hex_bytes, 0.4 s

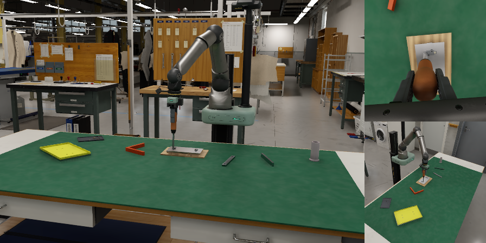R -40 354 1823, -1 100 0, 24 1 97, 34. Base. Camera 532, 0 20 98, 100 -1 0

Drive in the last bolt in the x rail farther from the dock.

7F87FC815800800800FF1800800800
